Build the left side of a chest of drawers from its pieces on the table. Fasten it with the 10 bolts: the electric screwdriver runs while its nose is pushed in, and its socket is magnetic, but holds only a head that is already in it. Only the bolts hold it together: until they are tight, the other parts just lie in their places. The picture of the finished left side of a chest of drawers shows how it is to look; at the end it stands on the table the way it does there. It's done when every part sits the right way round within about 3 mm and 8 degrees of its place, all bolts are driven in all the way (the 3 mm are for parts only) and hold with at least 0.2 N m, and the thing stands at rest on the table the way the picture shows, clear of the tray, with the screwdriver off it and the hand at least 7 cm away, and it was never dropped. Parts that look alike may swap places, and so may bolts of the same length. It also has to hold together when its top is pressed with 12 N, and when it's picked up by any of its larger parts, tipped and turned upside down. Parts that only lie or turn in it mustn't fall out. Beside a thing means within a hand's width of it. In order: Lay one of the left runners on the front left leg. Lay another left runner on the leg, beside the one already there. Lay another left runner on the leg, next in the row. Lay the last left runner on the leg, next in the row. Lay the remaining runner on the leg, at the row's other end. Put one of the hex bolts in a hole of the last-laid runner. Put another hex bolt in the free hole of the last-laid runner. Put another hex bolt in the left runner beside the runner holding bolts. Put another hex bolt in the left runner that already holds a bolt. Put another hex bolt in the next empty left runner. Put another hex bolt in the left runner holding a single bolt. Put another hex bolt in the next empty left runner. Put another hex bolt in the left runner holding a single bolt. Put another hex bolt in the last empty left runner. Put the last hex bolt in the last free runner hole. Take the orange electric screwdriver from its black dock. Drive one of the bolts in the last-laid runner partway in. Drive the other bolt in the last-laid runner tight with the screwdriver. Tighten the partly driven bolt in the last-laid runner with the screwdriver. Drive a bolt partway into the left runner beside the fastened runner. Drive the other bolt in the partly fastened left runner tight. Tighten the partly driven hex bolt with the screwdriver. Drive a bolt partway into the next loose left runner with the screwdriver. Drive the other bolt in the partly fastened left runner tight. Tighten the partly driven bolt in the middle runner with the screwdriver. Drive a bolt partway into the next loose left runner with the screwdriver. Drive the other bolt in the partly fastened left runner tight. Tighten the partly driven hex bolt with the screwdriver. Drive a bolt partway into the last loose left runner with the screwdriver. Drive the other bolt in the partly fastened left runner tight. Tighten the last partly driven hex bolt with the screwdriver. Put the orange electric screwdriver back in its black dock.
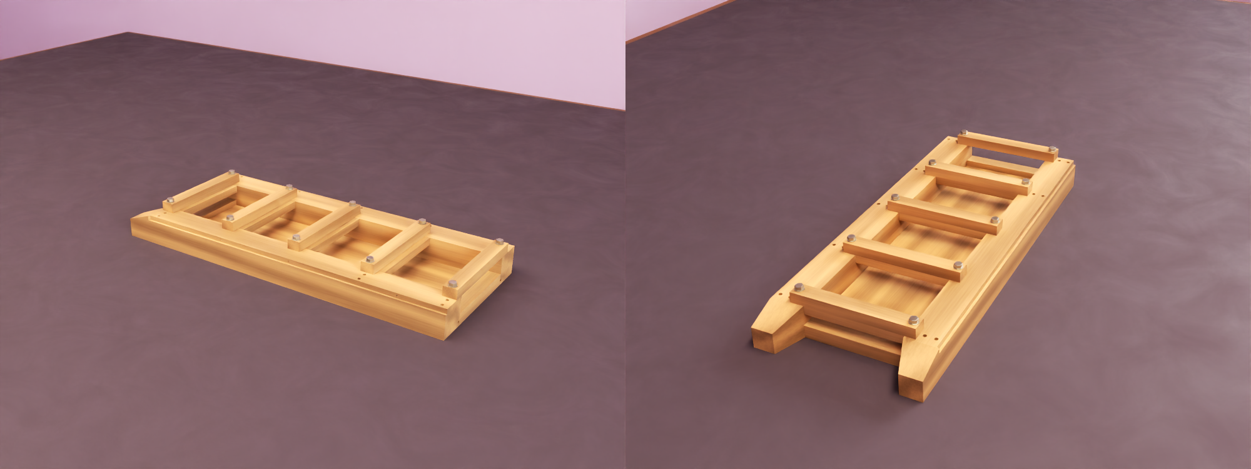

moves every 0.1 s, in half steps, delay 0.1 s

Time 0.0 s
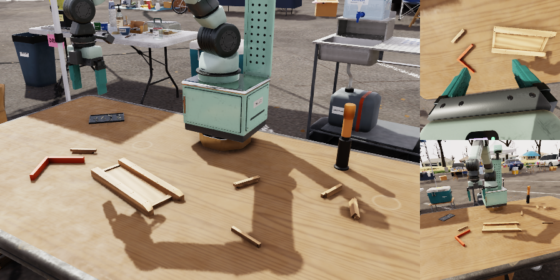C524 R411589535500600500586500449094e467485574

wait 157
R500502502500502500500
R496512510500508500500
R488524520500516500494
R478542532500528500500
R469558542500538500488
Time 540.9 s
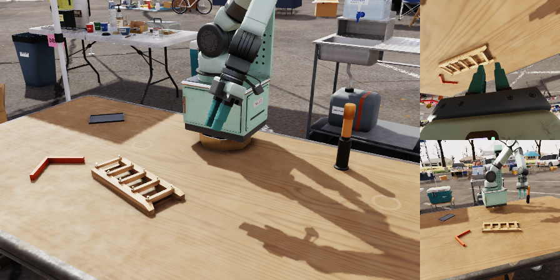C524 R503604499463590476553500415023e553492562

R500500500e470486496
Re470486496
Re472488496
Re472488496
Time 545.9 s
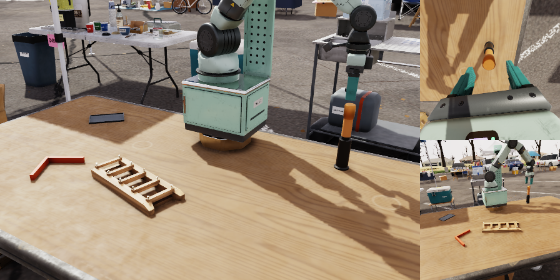C524 R610596543500600501534499594070e548488563

R504556490
R504572492500500500494
R500578496
R500574500498500500495
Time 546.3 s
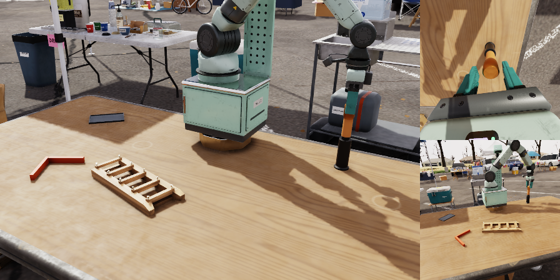C524 R610609542500600501534499594053e553493559

R500556500
R500538498
R500520498
hold
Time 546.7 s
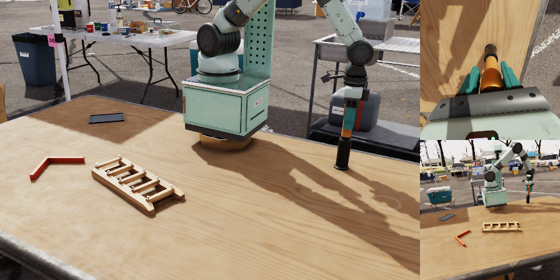C524 R610620542500600500534500594048e558500556

hold
R500500500500500500460
R500500500500500500460
R500500500500500500460
R500500500500500500460
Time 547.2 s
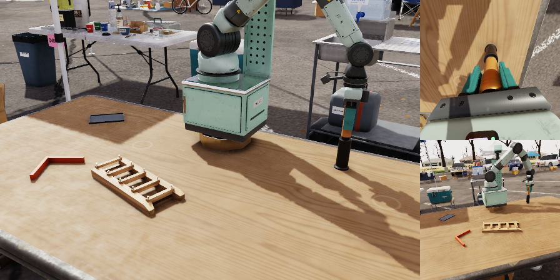C524 R610620541500600500534500594035e559500556

hold
hold
hold
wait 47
R500488498
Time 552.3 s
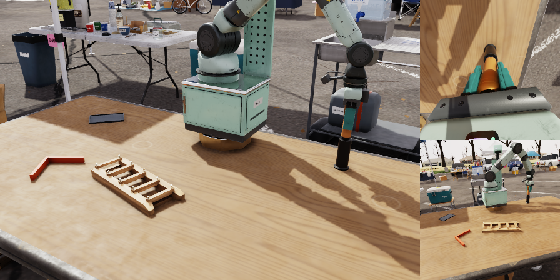C524 R610620542500600501534499594035e559500556

R500472496
R502444496
R502422498
R502404502
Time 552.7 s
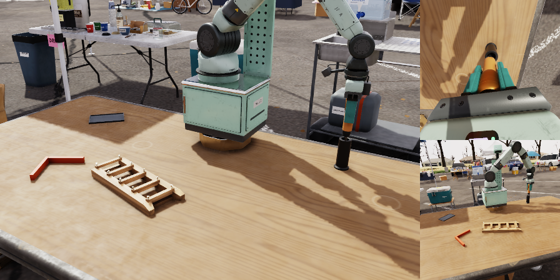C524 R610612541500600500534500594034e556497557

R500394502
R496394502
R488400498500502500500
R460430485500510500500
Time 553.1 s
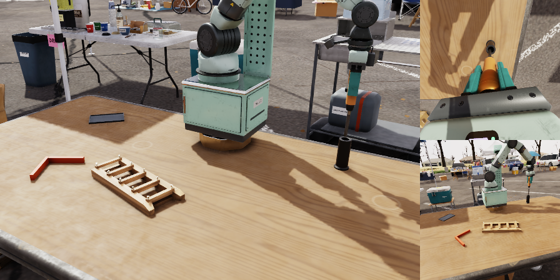C524 R610590541500600500534500594034e547488563

R426468469502520500500
R407496459502526500500
R403502457500526500500
R403504457500526500500
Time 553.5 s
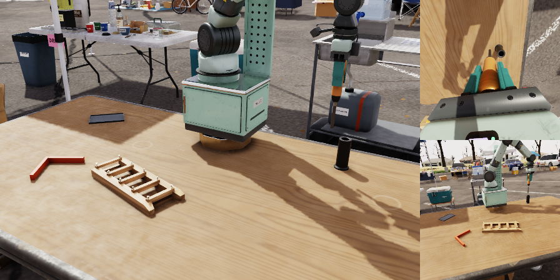C524 R594584535500600501548499588034e536481567

R401502455500526502500
R403502455500526502500
R401504455500528500500
R407510453500530500500
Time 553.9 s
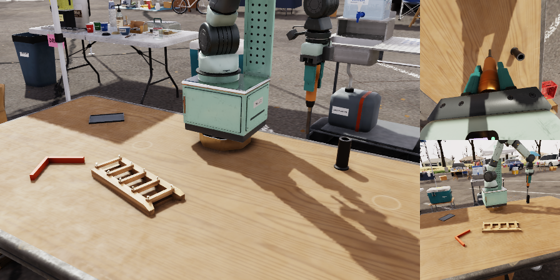C524 R573585525500600501564499577034e526478570

R409512449500530502500
R409512449500530502500
R411510453500532500500
R407510457500532500500
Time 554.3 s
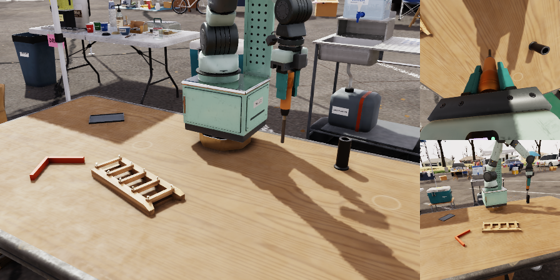C524 R553588514500600501580499560034e520477568

R402512463500532500500
R402512471498532500500
R398510473498532502500
R398506479500532502500
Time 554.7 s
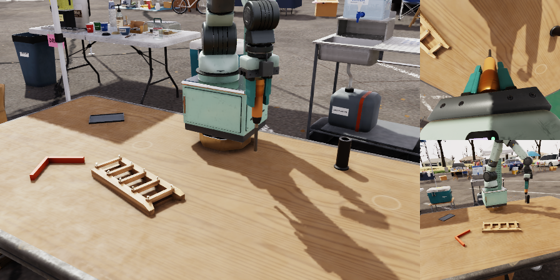C524 R532591507501600500592499539034e514478565

R392504485500532500500
R392504493500532500500
R394502499500532500500
R400502505500532500500
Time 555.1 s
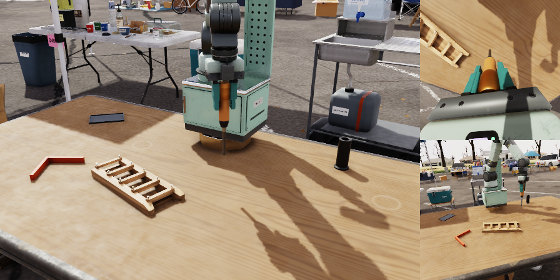C524 R509592504501600500599499516034e507478564

R398504511500532502500
R402506517500530502500
R398508521500532500500
R402508529500532500500
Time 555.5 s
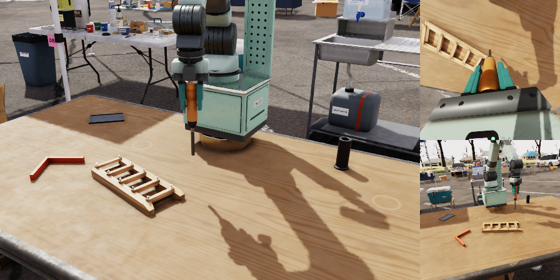C524 R486593506501600500600499492034e501478564

R404506537500532500500
R403504541500532500500
R399502539502530500500
R398500537502528502500
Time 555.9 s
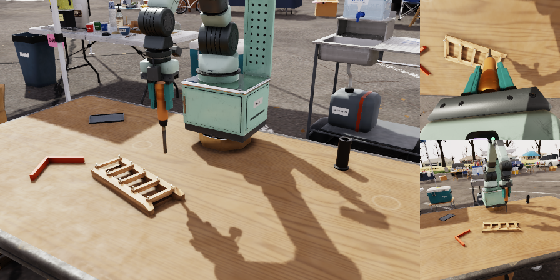C524 R465595514501600500595499468034e493479566

R398502535500528502500
R398504527500526500500
R398506521500526500500
R398510517500526502500
